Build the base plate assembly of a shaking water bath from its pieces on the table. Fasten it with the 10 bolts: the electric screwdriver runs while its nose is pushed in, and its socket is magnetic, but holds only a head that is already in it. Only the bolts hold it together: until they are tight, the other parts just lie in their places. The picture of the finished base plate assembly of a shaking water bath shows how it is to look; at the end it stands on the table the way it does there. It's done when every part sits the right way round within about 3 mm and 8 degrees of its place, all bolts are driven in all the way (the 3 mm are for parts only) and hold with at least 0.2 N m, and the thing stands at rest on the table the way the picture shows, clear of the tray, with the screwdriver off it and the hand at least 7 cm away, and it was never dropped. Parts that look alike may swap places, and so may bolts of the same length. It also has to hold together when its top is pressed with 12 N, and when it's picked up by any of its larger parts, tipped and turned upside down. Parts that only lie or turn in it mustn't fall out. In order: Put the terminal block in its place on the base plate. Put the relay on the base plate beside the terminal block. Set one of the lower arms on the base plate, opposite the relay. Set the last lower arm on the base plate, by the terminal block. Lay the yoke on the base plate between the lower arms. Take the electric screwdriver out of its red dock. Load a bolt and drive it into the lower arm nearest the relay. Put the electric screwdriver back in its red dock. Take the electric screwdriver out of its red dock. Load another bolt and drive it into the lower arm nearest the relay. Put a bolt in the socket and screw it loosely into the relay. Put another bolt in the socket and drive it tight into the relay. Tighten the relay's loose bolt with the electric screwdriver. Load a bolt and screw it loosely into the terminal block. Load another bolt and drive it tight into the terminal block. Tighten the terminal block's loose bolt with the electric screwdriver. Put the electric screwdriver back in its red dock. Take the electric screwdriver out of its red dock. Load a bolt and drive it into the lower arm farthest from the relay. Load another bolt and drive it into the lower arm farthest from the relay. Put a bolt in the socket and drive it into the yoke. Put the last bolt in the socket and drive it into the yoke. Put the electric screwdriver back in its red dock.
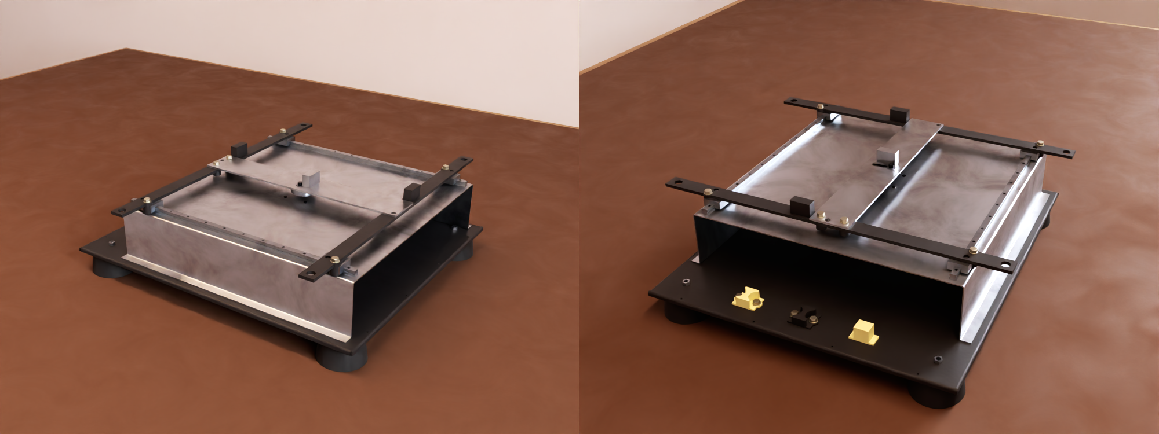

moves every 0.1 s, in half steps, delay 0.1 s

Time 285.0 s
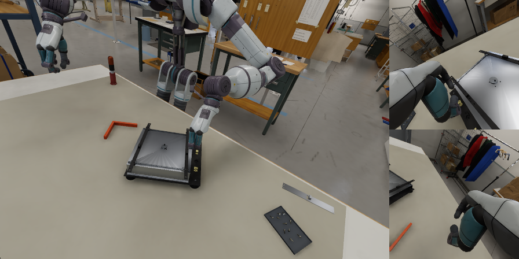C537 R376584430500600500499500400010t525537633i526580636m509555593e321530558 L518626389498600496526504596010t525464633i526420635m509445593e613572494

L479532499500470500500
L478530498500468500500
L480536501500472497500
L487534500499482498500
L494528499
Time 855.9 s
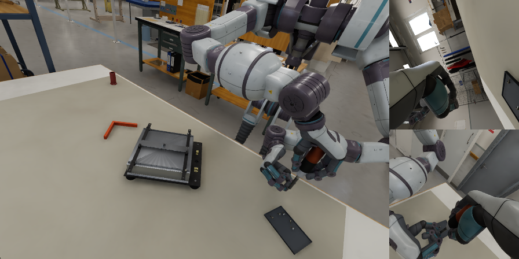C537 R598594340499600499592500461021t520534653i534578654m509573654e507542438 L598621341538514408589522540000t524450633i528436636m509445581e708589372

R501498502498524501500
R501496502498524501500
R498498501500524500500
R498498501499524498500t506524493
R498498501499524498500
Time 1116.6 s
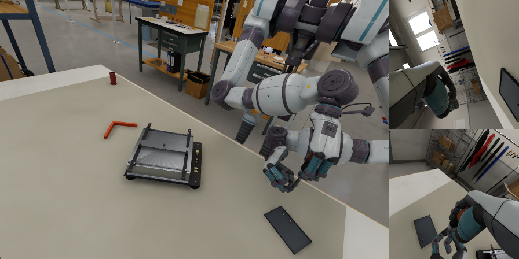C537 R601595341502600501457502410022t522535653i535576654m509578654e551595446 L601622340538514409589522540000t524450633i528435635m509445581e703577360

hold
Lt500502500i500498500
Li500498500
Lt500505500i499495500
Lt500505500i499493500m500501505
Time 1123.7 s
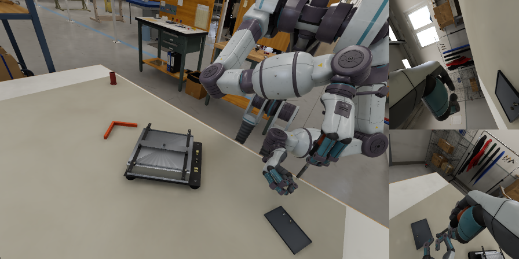C537 R599579342500600500458500409022t521535653i533577654m508578654e534574436 L602625340541519411585527545001t524458633i527426635m509446592e717610409

R415502553502490499500e391460565 L506510501510476525500
R406512558500490497500 L506510501510476525500
R409514556500490497500e422506591 L509512498508476527500
R412516553502490499500 L510512497508476527500
R412516553503488500500 L510510497508476527500
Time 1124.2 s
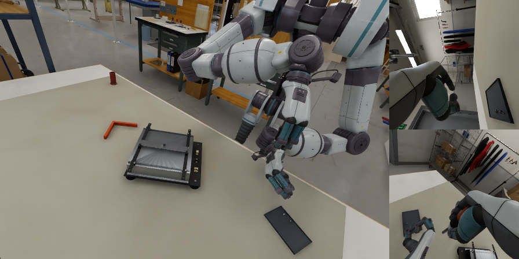C537 R576581356501600500466501406022t521535653i534577654m508578654e508566454 L605630340553538424564541565001t524458633i527426635m509446592e707617418

R410516551502488499500e437494600 L510510500508476527500
R408514551500490500500 L510510500508476527500
R409516553500490500500 L510510497510476525500
R415518553502490499500 L510510497510476525500
R415516553500490500500e456480605 L512510496508476527500
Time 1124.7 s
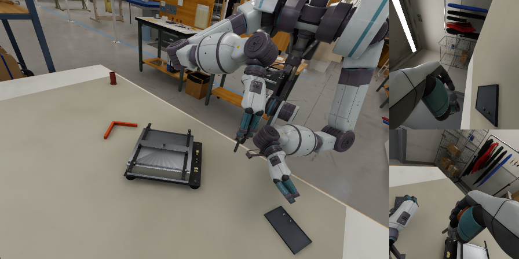C537 R552586371501600501476501403022t521535653i534577654m508578654e492565481 L608634340556559442536547581001t524458633i527426635m509446592e698621426

R412512553500490500500 L512512496508476527500
R410514554502490499500t500525492 L512512496508476527500
R412514553502490499500 L512512498510476525500e469508519
R410514554500490500500 L513512497510476525500
R411514556500490500500t501525492e479460602 L513510497508476527500
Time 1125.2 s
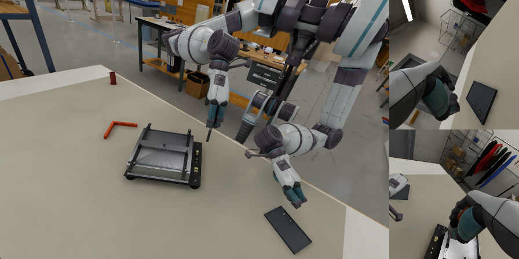C537 R528590385501600501486501401022t521535653i533577654m508578654e482559510 L611638340550577460504544590001t524458633i527426635m509446592e690624433

R411514556500490500500 L513512497508476527500
R414514556500490500500 L515510496507476525500
R414516556500490500500 L515512496509476524500
R411514556500490500500 L513512497510476525500
R410516554502490499500 L513512497508476527500
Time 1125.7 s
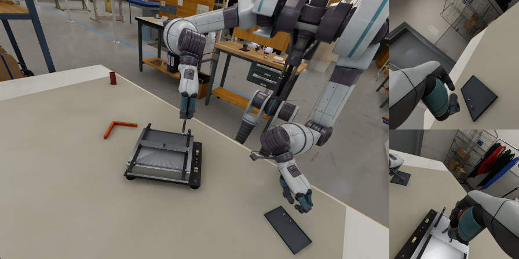C537 R504594401500600501496501400022t521535653i533577654m508578654e479549536 L614642339536591478473533591001t524458633i527426635m509446592e682626440

R410520551502490499500 L516512497508476527500
R410518551500490500500 L516512497510478525500e478502515
R412516553500490500500 L515512496510478525500
R411516556500490500500 L516514495507476525500
R411516556500490500500e504468540 L516514497507476525500
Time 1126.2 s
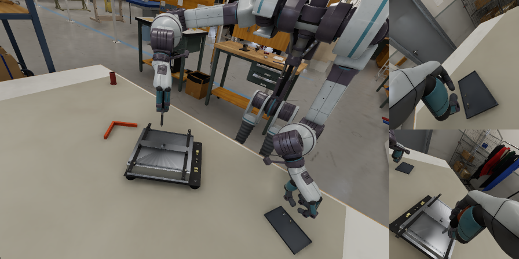C537 R479600416501600501506501400022t521535653i533577654m508578654e480540553 L617646339515599492448514584001t524458633i527426635m509446592e674627445

R419520552501492502500 L514512499508480522500
R433522544501494502500 L510508500507484518500
R459528525 L504504499
R485532507500498500500 L502502499
R499526498 L502502499500500500500
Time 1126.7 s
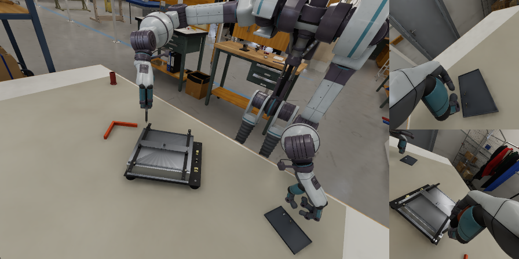C537 R462607427500600501512501401022t521535653i533576654m508578654e481535560 L619648339500600499435501576001t524458633i527426635m509446592e669627450

R502512499 L502500499
R502502499
hold
hold
hold
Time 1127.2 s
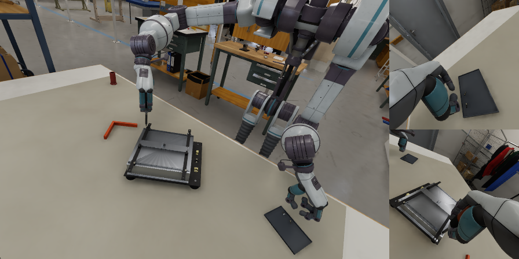C537 R462610426500600501513501401022t521535653i533576654m508578654e482537560 L619648339500600499435501576001t524458633i527426635m509446592e669627449

hold
hold
hold
hold
hold
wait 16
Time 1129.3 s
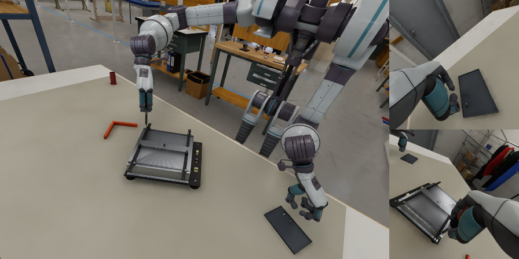C537 R462610426500600501513501401022t521535653i533576654m508578654e482537560 L619648339500600499435501576001t524458633i527426635m509446592e669627449

hold
R501498502
R503502500502500499500
R502504499
R502506499
R502504499499500498500
R502502499
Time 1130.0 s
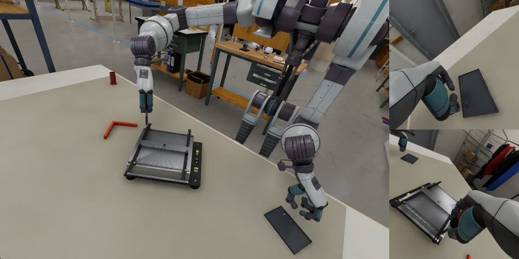C537 R463611426501600502513502401022t521535653i533576654m508578654e482537559 L619648339500600499435501576001t524458633i527426635m509446592e669627449

R500502500500500500500
hold
R500498500
R500492500
hold
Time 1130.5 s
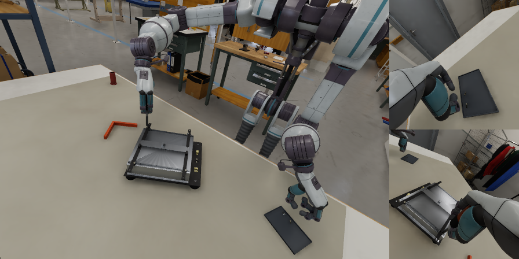C537 R463612426501600501513501401022t521535653i533576654m508578654e482538559 L620648339500600499435501576001t524458633i527426635m509446592e669627449

hold
hold
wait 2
R500496500
R500494500
hold
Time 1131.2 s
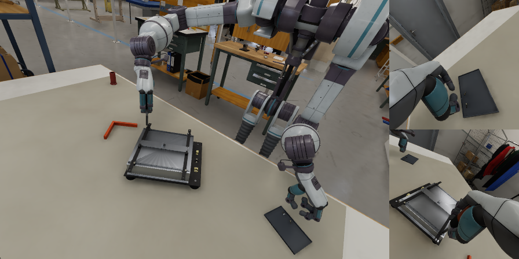C537 R463611426501600501513501401022t521535653i533576654m508578654e482537559 L619648339500600499435501576001t524458633i527426635m509446592e669627449

hold
hold
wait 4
R500500500
hold
hold
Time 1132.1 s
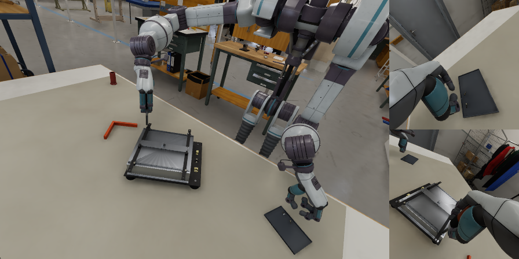C537 R463611426501600501513501401022t521535653i533576654m508578654e482537559 L619648339500600499435501576001t524458633i527426635m509446592e669627449

hold
hold
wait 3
R501500502
hold
hold
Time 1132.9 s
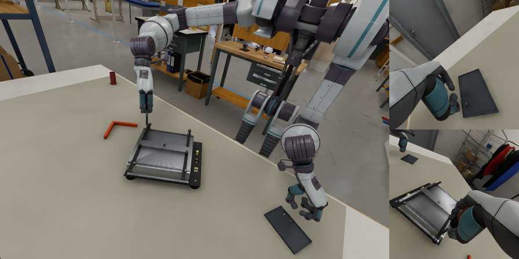C537 R463611426501600501513501401022t521535653i533576654m508578654e482537559 L619648339500600499435501576001t524458633i527426635m509446592e669627449

hold
hold
hold
hold
R500498500
R498500501
hold
R500498500
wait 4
R500500500
hold
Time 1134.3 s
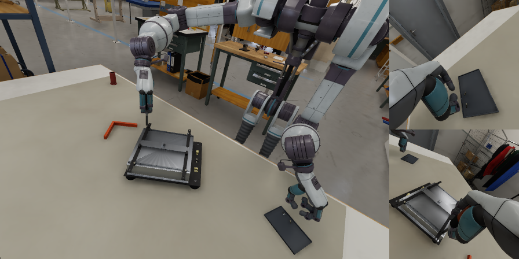C537 R463611426501600501513501401022t521535653i533576654m508578654e482538559 L619648339500600499435501576001t524458633i527426635m509446592e669627449

R501502502
R501502502
R500498500
R500492500
hold
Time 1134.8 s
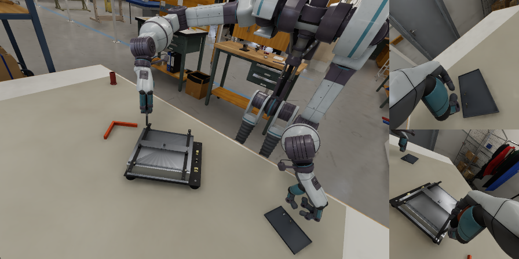C537 R463612426501600501513501401022t521535653i533576654m508578654e482538559 L620649339500600499435501576001t524458633i527426635m509446592e669627450

hold
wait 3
R500496500
R500494500
hold
hold
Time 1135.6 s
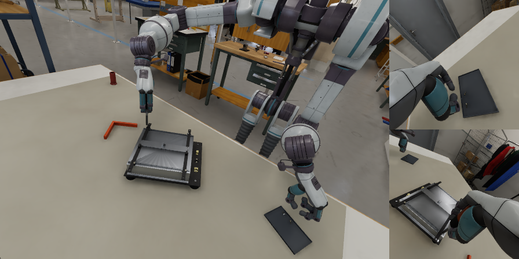C537 R463611426501600501513501401022t521535653i533576654m508578654e482537559 L619648339500600499435501576001t524458633i527426635m509446592e669627449

R500498500502500499500
hold
R500498500
hold
hold
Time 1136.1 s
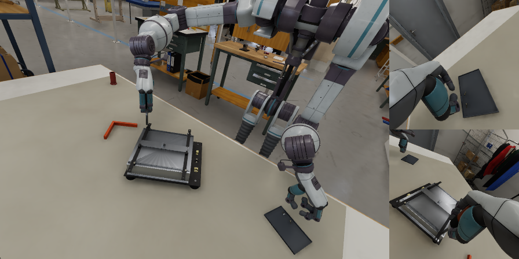C537 R462611426502600502513502401022t521535653i533576654m508578654e482537559 L619648339500600499435501576001t524458633i527426635m509446592e669627449

R501500502
hold
R500500500
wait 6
R500500500
hold
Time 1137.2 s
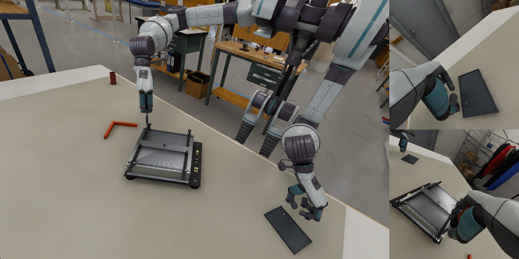C537 R463611426502600502513502401022t521535653i533576654m508578654e482538559 L619648339500600499435501576001t524458633i527426635m509446592e669627449

hold
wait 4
R502498499
hold
hold
R500498500
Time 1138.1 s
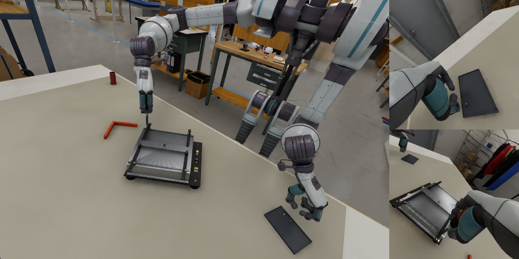C537 R463612426502600502513502401022t521535653i533576654m508578654e482538559 L619648339500600499435501576001t524458633i527426635m509446592e669627449

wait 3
R502498499
R500500497
hold
R504498499
R506498501
R504498502
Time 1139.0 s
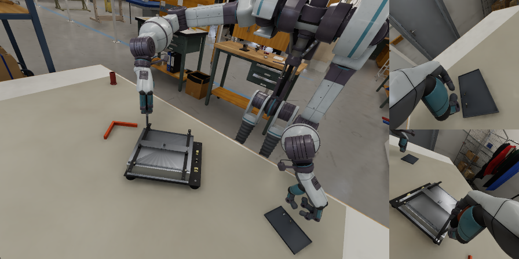C537 R463612426502600502513502401022t521535653i533576654m508578654e482538559 L619648339500600499435501576001t524458633i527426635m509446592e669627449

R501498504
R497498505
R495498504
R494500499
hold
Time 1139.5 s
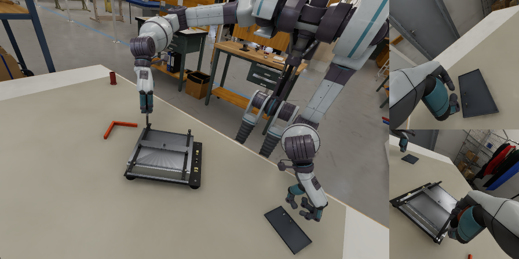C537 R463612427502600502513502401022t521535653i533576654m508578654e482538559 L619648339500600499435501576001t524458633i527426635m509446592e669627449

R499498496
R503496495
R505496496500500503500
R506498501
R505498503
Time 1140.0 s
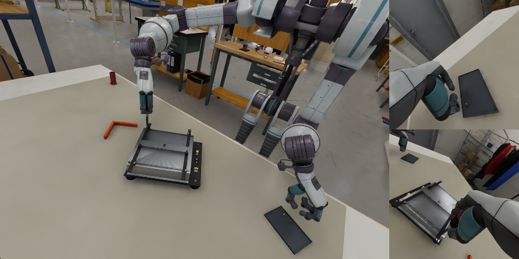C537 R463612426501600502513502401022t521535653i533576654m508578654e482538559 L619648339500600499435501576001t524458633i527426635m509446592e669627449

R502498506
R498496507
R494498505
R492498499
R496500495
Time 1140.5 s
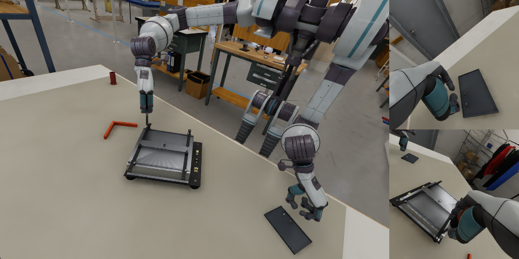C537 R462612427501600502513502401022t521535653i533576654m508578654e482537560 L620648339500600499435501576001t524458633i527426635m509446592e669627449

R502500496
R504500499
hold
hold
hold
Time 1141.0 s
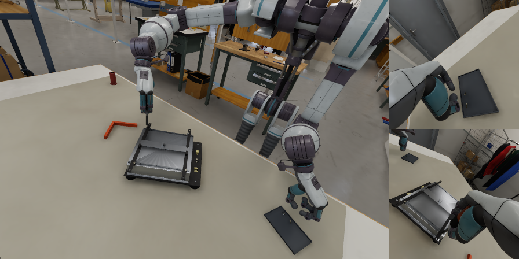C537 R463612426501600502513502401022t521535653i533576654m508578654e482538559 L620648339500600499435501576001t524458633i527426635m509446592e669627449

hold
hold
R500498497
R501498494
R499498496
R496498501
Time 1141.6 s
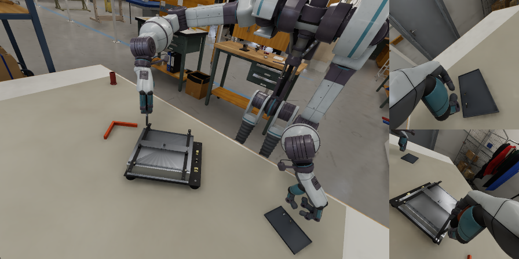C537 R463612426501600502513502401022t521535653i533576654m508578654e482538559 L620648339500600499435501576001t524458633i527426635m509446592e669627450

R497498505
R499498508
R505498506
R510500502
R510500497
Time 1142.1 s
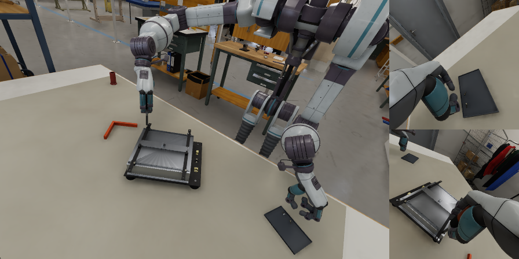C537 R463612427501600502513502401022t521535653i533576654m508578654e482538560 L619648339500600499435501576001t524458633i527426635m509446592e669627449

R508500494
R501500492
R494498492
R490498498
R488500502
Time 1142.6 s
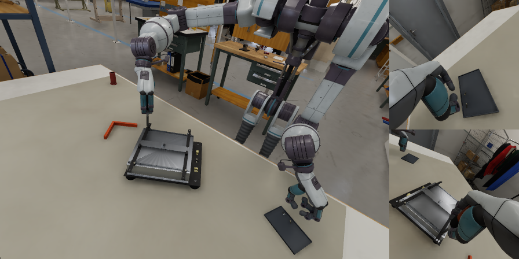C537 R463612426501600502513502401022t521535653i533576654m508578654e482538559 L620648339500600499435501576001t524458633i527426635m509446592e669627449

R492500506
R499500508
R506500508
R509500505
R509500498
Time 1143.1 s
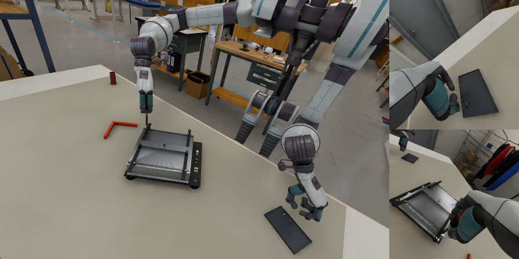C537 R463612427501600502513502401022t521535653i533576654m508578654e482538560 L620648339500600499435501576001t524458633i527426635m509446592e669627449

R508500494
R502500493
R494498499
R494496502499500498500
hold
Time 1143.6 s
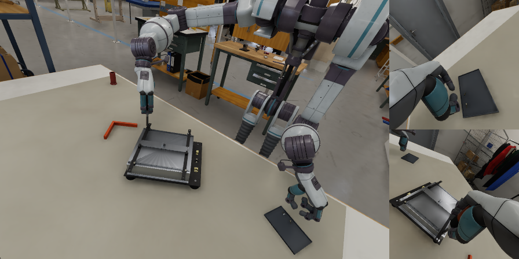C537 R463612426501600502513502401022t520535653i533576654m508578654e482538559 L619648339500600499435501576001t524458633i527426635m509446592e669627449

hold
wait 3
R500500500
R500502500
R500502500
R500502500
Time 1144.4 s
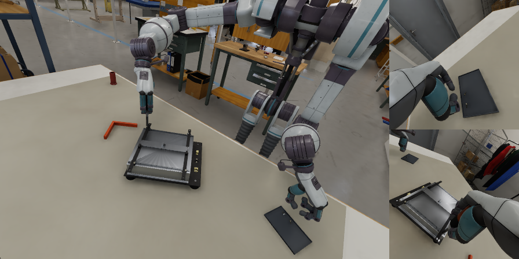C537 R463613427502600502513501401022t520535653i533576654m508578654e482538559 L619648339500600499435501576001t524458633i527426635m509446592e669627449

R500502500
R500502500
R500502500t502525492
R500504500
R500494500
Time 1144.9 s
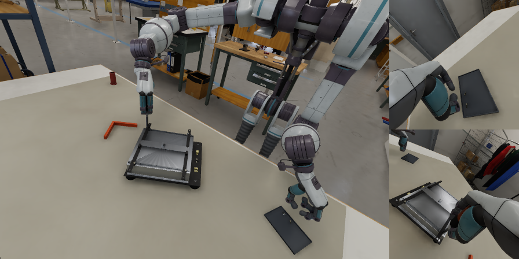C537 R463613426502600502513501401021t521535653i533576654m508578654e482539559 L620648339500600499435501576001t524458633i527426635m509446592e669627449

R500492500
hold
hold
hold
hold
R500496500
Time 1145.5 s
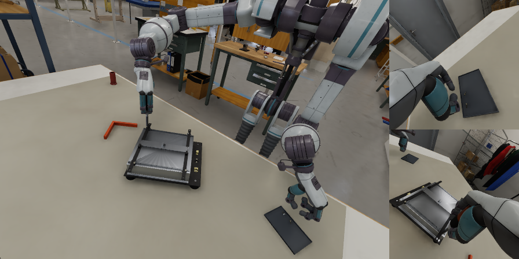C537 R463612426502600502513501401022t521535653i533576654m508578654e482538559 L620648339500600499435501576001t524458633i527426635m509446592e669627449

R500494500
Ri498490497
R500498500
hold
hold
hold
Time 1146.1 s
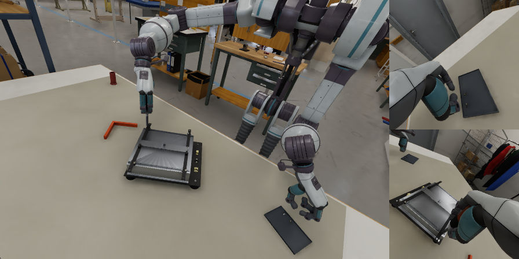C537 R463612426502600502513501401022t521535653i533577654m508578654e482538559 L619648339500600499435501576001t524458633i527426635m509446592e669627449

hold
hold
hold
hold
hold
R502500499
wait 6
R500500500
hold
hold
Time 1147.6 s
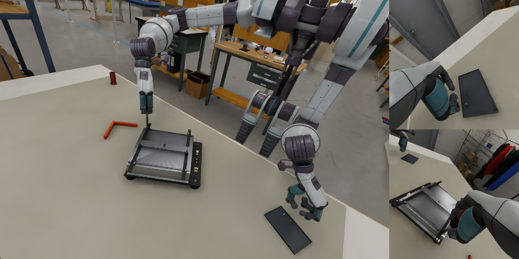C537 R463612426502600502513502401022t521535653i533576654m508578654e482539559 L619648339500600499435501576001t524458633i527426635m509446592e669627449

hold
hold
hold
hold
hold
R500500500
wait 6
R503498503
R505500506
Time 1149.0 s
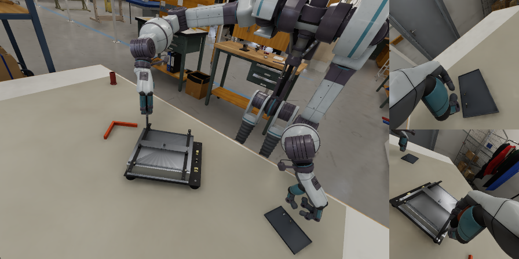C537 R463613426502600502513502401022t521535653i533577654m508578654e482539559 L619648339500600499435501576001t524458633i527426635m509446592e669627449

R501500504
R494498499
R495498497
R498498494
R505498496
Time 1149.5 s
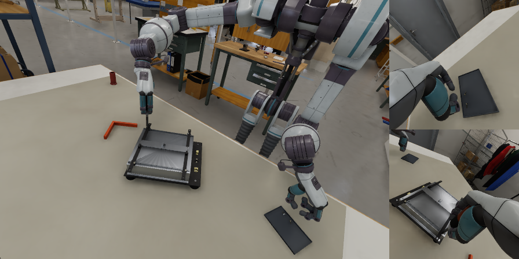C537 R463613427502600501513501401022t521535653i533577654m508578654e482539559 L620648339500600499435501576001t524458633i527426635m509446592e669627450

R507498499
R505498503
R501498507
R497498505
R494498499t501525492
